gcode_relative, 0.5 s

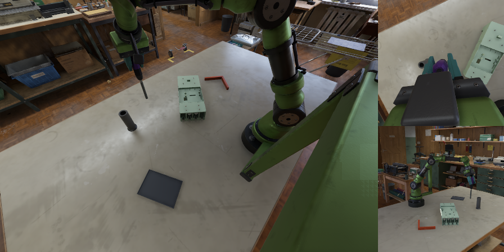R 503 265 285, 45 -6 -89, -17 -99 -2, 33. Camera 31 449 536, 41 -41 -81, -71 -71 0

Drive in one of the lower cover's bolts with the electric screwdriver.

G91 G1 X-3.7 Y-111.9 Z-1.1 A-0.5 B0.2 C-18.3 S0.0
